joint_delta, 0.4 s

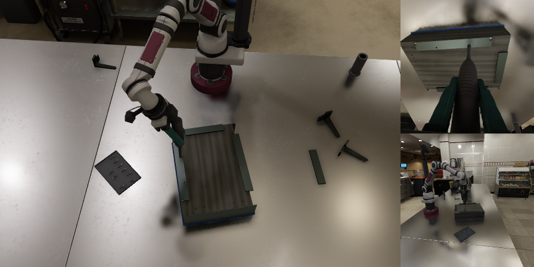R joints 21 34 80 -6 93 -150, 424 -70 215, -2 40 -91, -100 -7 0, 32. Camera 981 36 1108, -54 -5 -84, -8 100 0

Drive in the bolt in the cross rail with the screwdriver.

R502505501505503495468
